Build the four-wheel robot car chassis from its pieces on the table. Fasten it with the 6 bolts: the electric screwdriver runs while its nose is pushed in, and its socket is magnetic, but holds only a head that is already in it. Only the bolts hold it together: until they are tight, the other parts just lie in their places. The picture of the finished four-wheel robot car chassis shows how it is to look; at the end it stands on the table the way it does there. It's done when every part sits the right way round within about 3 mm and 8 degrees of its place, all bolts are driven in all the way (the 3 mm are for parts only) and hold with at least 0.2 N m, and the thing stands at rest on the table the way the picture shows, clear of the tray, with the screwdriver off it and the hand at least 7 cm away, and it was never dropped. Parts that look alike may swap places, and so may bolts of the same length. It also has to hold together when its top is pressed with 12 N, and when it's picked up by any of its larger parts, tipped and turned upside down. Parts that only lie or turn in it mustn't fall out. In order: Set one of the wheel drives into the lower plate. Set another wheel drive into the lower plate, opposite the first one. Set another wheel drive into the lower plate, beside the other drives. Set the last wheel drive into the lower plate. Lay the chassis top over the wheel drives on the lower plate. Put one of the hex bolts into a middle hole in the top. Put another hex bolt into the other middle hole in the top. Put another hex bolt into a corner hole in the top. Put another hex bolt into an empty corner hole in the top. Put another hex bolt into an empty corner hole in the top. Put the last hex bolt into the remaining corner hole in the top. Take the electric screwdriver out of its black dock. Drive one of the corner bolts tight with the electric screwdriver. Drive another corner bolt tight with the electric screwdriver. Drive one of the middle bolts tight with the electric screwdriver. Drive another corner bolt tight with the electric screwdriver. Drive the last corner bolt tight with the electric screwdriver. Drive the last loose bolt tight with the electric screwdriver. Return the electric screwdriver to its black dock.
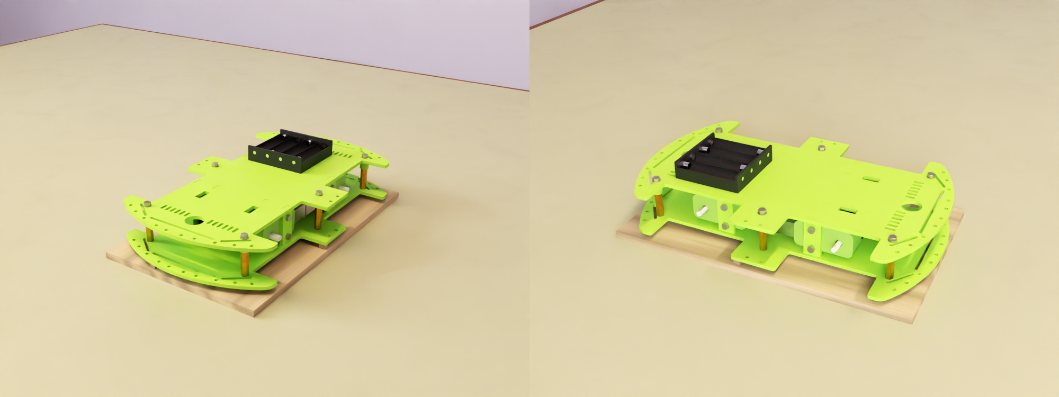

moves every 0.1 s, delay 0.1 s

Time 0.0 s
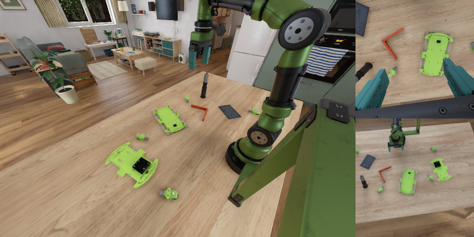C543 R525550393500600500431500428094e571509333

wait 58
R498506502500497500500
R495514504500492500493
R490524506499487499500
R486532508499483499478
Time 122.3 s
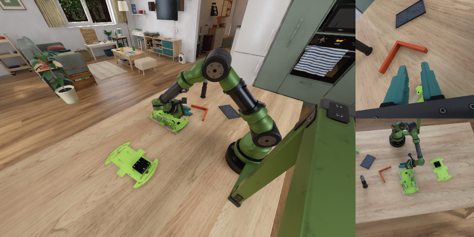C543 R525615390574557535514538408024e532527341

R549499513509521511500
R549500513509521511497
R549501514509521512500
R549501513509521512500
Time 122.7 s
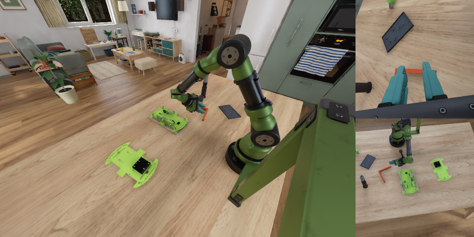C543 R543615394573565522483548414028e541522344

R548501511509521511500
R548501510509521512500
R548502509509521512500
R548502508510521512500
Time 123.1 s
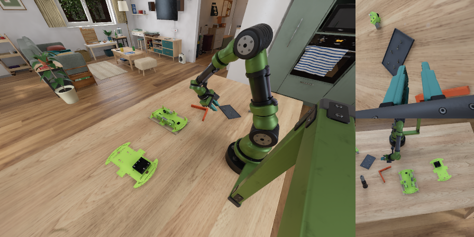C543 R567616400563577508445552435025e556516346

R549501508510521512500
R550501507511521511500
R550502507511521511500
R550503506512521511500
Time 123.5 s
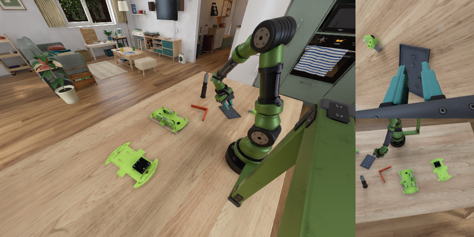C543 R589617402551586503420549465025e566513346

R549502506513521511500
R548501506513521511500
R548500505514521510500
R549500504514522509500
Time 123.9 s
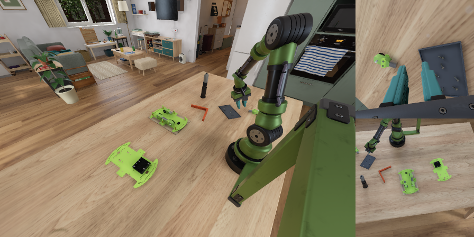C543 R610618405537593506407537501025e574512346

R548502502514521509500
R542509503512518507500
R533515505510513504500
R520519505505507502500
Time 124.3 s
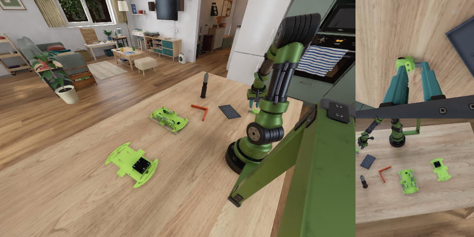C543 R629620405529595514409523534025e581513351

R509518503
R502511502
hold
hold
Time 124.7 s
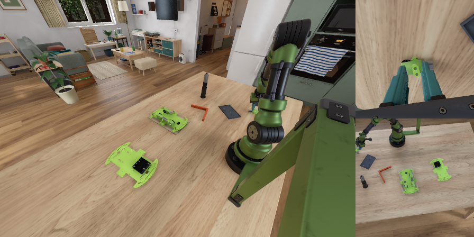C543 R633626407529594516410521538025e583515356

hold
hold
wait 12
R501502500
R503508502
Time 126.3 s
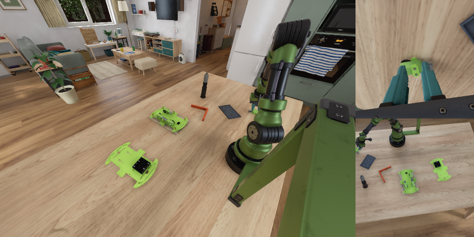C543 R633626407529594516410521538025e583516356

R505513504
R506514504500501501500
R505512502
R504509501
